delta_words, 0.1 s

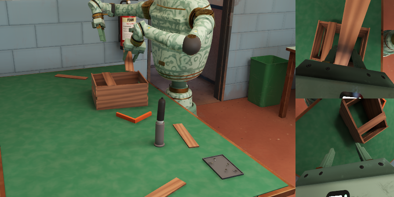R -263 439 2047, 22 93 -29, -7 -29 -96, 66. L -91 490 1795, -32 85 42, 94 22 26, 46. Base. Camera 741, 1 37 93, 100 -2 0

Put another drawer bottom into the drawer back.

R left 23 down 13 away 27 tipaway 9 ccw 4 tipleft 8 L right 2 down 17 tipnear 9 ccw 1 tipright 7 close 6 B500500500
